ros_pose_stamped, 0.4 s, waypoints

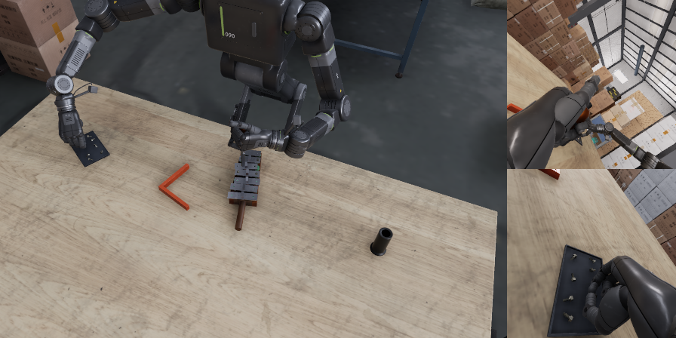R 504 -439 11, 0 0 -100, 76 65 0, 0, tips 18 38 106, 19 52 108, 6 44 65, -10 42 58, -21 41 52. L 381 97 239, -26 -94 21, -97 24 -10, 0, tips 67 -95 79, 22 -32 70, 5 -30 61, -11 -29 58, -29 -50 72. Base. Camera 1167 517 1083, -58 -25 -77, -40 91 1
right_pose: {position: {x: 0.5039, y: -0.4386, z: 0.0109}, orientation: {x: 0.416, y: 0.909, z: 0.001, w: 0.002}}
right_gripper: {position: 0.0000}
right_thumb: {thumb_x: 0.0180, thumb_y: 0.0384, thumb_z: 0.1060}
right_index: {index_x: 0.0194, index_y: 0.0520, index_z: 0.1082}
right_middle: {middle_x: 0.0063, middle_y: 0.0444, middle_z: 0.0647}
right_ring: {ring_x: -0.0099, ring_y: 0.0422, ring_z: 0.0576}
right_little: {little_x: -0.0213, little_y: 0.0411, little_z: 0.0522}
left_pose: {position: {x: 0.3806, y: 0.0968, z: 0.2388}, orientation: {x: 0.356, y: -0.519, z: 0.503, w: 0.593}}
left_gripper: {position: 0.0000}
left_thumb: {thumb_x: 0.0666, thumb_y: -0.0952, thumb_z: 0.0788}
left_index: {index_x: 0.0216, index_y: -0.0323, index_z: 0.0698}
left_middle: {middle_x: 0.0049, middle_y: -0.0297, middle_z: 0.0610}
left_ring: {ring_x: -0.0109, ring_y: -0.0286, ring_z: 0.0585}
left_little: {little_x: -0.0294, little_y: -0.0497, little_z: 0.0721}
base: {forward: 0.0000, left: 0.0000, turn_left: 0.000}

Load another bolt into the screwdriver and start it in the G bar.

right_pose: {position: {x: 0.5044, y: -0.4383, z: -0.0018}, orientation: {x: 0.416, y: 0.910, z: 0.001, w: 0.002}}
right_thumb: {thumb_x: 0.0182, thumb_y: 0.0423, thumb_z: 0.1040}
right_index: {index_x: 0.0200, index_y: 0.0481, index_z: 0.1060}
right_middle: {middle_x: 0.0063, middle_y: 0.0445, middle_z: 0.0648}
right_ring: {ring_x: -0.0099, ring_y: 0.0417, ring_z: 0.0574}
right_little: {little_x: -0.0209, little_y: 0.0403, little_z: 0.0530}
left_pose: {position: {x: 0.3805, y: 0.0967, z: 0.2391}, orientation: {x: 0.356, y: -0.520, z: 0.503, w: 0.592}}
left_thumb: {thumb_x: 0.0644, thumb_y: -0.0959, thumb_z: 0.0796}
left_index: {index_x: 0.0222, index_y: -0.0350, index_z: 0.0640}
left_middle: {middle_x: 0.0051, middle_y: -0.0327, middle_z: 0.0582}
left_ring: {ring_x: -0.0110, ring_y: -0.0307, ring_z: 0.0555}
left_little: {little_x: -0.0294, little_y: -0.0498, little_z: 0.0717}
base: {forward: -0.0001, left: 0.0002, turn_left: 0.000}
